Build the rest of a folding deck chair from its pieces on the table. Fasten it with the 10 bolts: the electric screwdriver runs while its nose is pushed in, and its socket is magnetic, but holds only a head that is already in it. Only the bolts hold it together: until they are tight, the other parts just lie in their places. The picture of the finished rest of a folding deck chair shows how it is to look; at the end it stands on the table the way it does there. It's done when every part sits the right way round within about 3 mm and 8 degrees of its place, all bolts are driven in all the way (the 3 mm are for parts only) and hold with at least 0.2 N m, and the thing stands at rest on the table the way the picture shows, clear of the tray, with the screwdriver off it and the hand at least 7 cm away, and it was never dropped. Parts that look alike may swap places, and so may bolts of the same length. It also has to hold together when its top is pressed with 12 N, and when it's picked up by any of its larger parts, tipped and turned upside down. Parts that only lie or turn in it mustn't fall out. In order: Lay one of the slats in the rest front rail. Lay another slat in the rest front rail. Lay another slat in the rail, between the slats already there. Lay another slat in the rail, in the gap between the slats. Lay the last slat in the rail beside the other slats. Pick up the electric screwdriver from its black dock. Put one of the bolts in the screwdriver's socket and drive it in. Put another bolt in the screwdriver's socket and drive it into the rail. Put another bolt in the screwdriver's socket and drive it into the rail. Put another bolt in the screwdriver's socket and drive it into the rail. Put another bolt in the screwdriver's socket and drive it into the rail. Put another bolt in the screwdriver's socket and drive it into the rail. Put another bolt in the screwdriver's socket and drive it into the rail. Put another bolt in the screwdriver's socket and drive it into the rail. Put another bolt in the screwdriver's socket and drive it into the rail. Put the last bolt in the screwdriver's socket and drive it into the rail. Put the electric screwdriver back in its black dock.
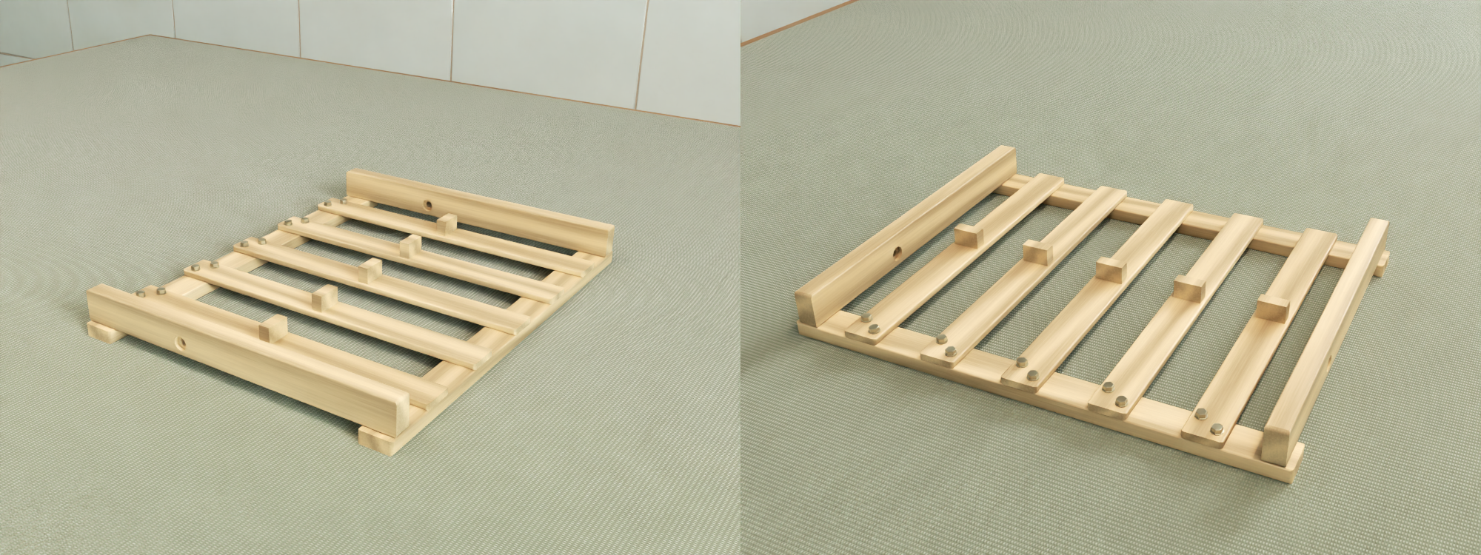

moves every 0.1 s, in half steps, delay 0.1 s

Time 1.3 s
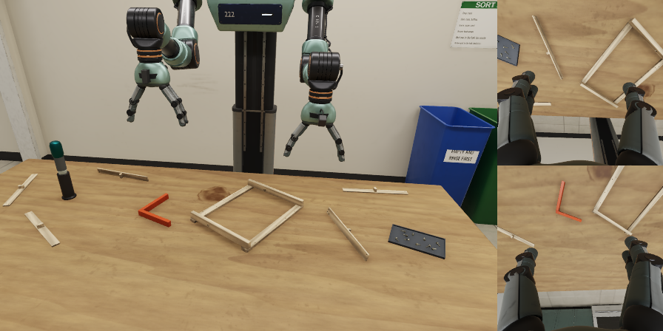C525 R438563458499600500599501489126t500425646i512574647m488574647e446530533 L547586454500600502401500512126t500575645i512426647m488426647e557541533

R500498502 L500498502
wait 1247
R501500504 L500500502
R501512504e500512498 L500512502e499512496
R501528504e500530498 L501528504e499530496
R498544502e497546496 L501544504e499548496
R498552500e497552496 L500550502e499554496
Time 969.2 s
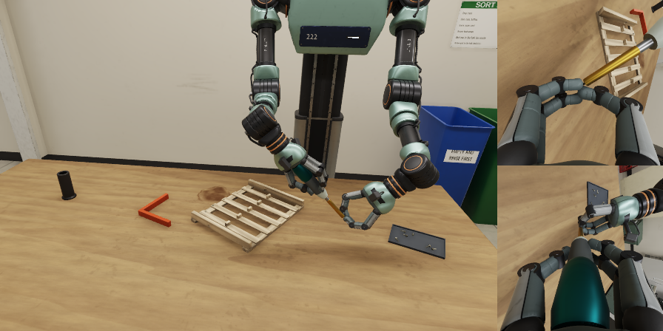C525 R546605439567573487566434465021t500480645i512519646m488516646e516561527 L569630436430571510456446572000t500505628i512495629m488497630e623557504

Lt500508501i500492501m500491501
hold
L501498504t500505501
Lt500503501
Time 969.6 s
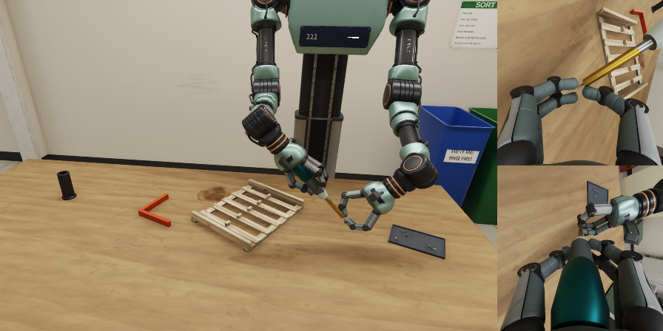C525 R546605439566574487566434465021t500480645i512519646m488516646e516561527 L569630436430571510456446572007t500513629i512489630m488489631e623557504

Lt500501501
Ri500480491 Lt500499500
L502496502
R498496502 L509492503
R496494503 L516488501502498498500
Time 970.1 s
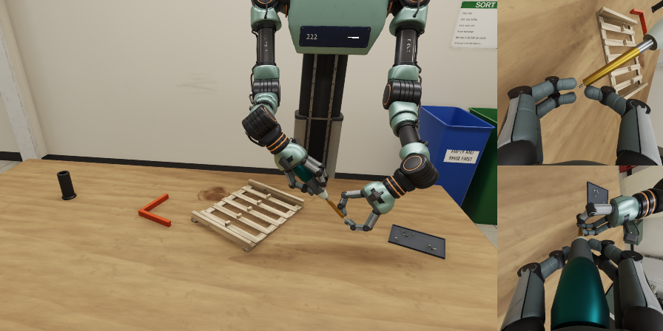C525 R546605439567574487566434465021t500480645i512519646m488516646e516561527 L569630436430571510456446572010t500514630i512487631m488487631e623557504

R493490505 L529486503503496493500
R484484511499498504500 L547486504504492485500
R471482521499498506500 L564492510506486475500
R455480538500496512500 L580502515510480462500
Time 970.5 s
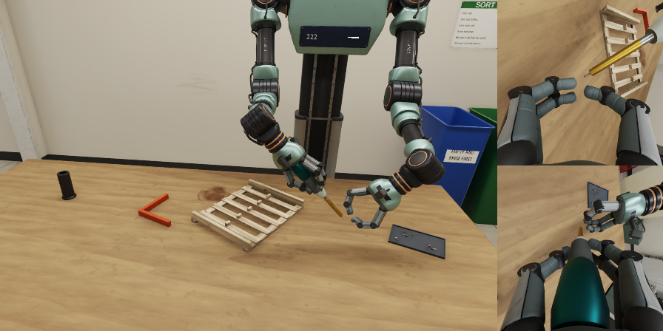C525 R545604440566574487567434465021t500480645i512519646m488516646e516561527 L575628436434574509451448569009t500514630i512487631m488487631e626559508

R444484554499494518500 L588510518511474454500
R434488567498492523500 L596516517510470448500
R429494576498490527500 L598520519507468446500
R428498581499490529500 L599522520504466447500
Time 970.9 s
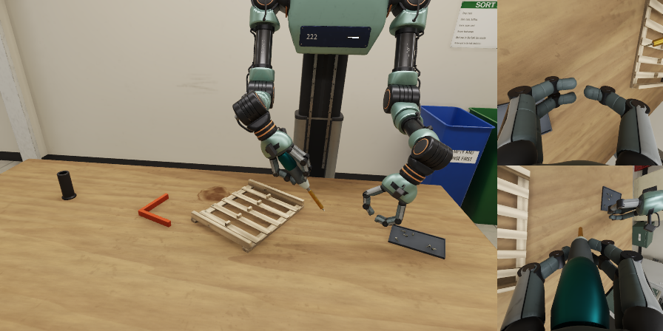C525 R534602449557581489575442469021t500480645i512519646m488516646e511564535 L593630439458590505426462555009t500514630i512487631m488487631e629563516

R430500580499490529500 L597524521502466447500
R428502583499488531500 L596526519498464448500
R428502583501488530500 L592524516496466450500
R430504580501488530500 L578522516495472458500
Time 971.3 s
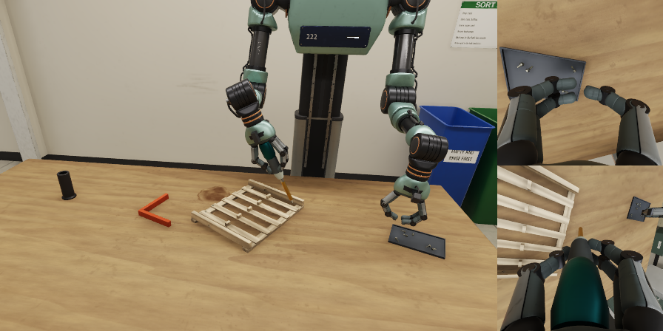C525 R520602464543590491586456474021t500480645i512519646m488516646e504567549 L612635442488599502408488537009t500514630i512487631m488487631e629565522

R430506580503488530500 L560518510495478466500
R430508580503486530500 L540516508496486478500
R432510580503488530500 L523510504498492486500
R438512577503488528500 L509504503
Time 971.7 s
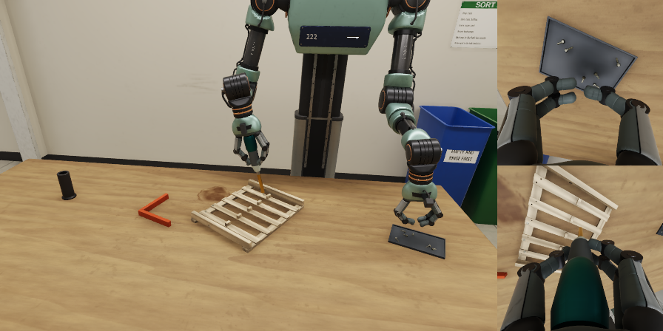C525 R503604482521598495596479483021t500480645i512519646m488516646e495566563 L628640445516599498403516518009t500514630i512487631m488487631e629566525

R441518574504488528500
R453522560504490522500
R467524544503494516500
R480522526502496510500
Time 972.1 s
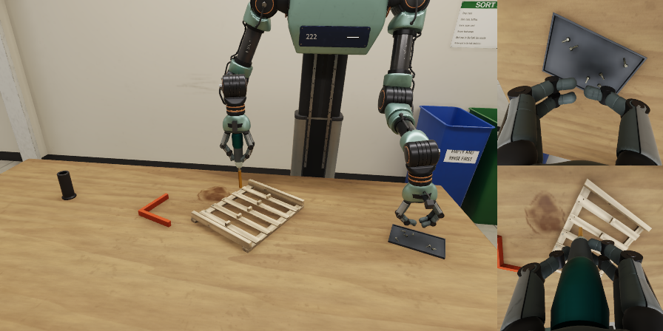C525 R491608496503600498599496491021t500480645i512519646m488516646e487561577 L629640445519598498403519516009t500514630i512487631m488487631e628566525

R492520513
R499514506500500502500t500522491
R501506504 L502498502
hold
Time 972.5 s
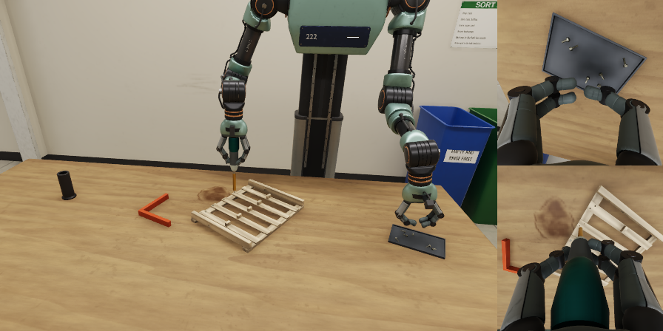C525 R488613500499600498600501492021t500480645i512519646m488516646e487561580 L629640445519598498403519516009t500514630i512487631m488487631e628566525

hold
hold
hold
hold
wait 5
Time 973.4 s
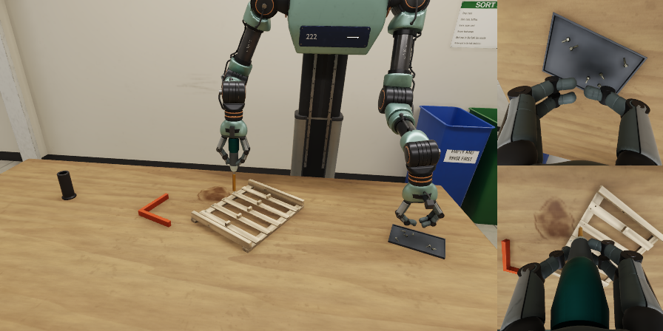C525 R488613500499600498600501492021t500480645i512519646m488516646e487561580 L629640445519598498403519516009t500514630i512487631m488487631e628566525

hold
hold
hold
hold
hold
hold
Ri500480492
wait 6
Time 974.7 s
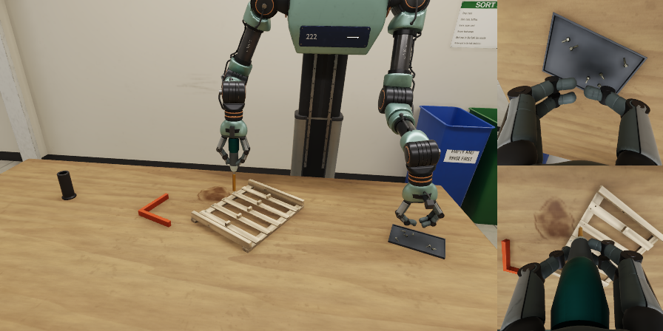C525 R488613500499600498600501492021t500480645i512519646m488516646e487561580 L629640445519598498403519516009t500514630i512487631m488487631e628566525

hold
hold
hold
hold
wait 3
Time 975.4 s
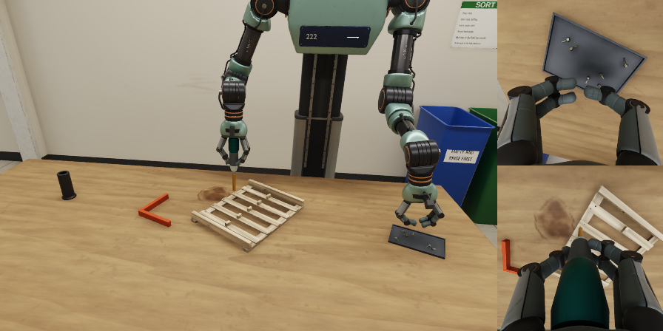C525 R488613500499600498600501492021t500480645i512519646m488516646e487561580 L629640445519598498403519516009t500514630i512487631m488487631e628566525

hold
hold
hold
hold
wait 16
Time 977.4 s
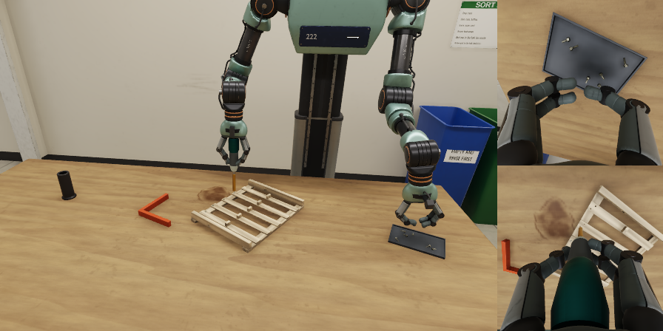C525 R488613500499600498600501492021t500480645i512519646m488516646e487561580 L629640445519598498403519516009t500514630i512487631m488487631e628566525

hold
hold
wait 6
L500500502500496502500
R501498504 L501504504503490504500
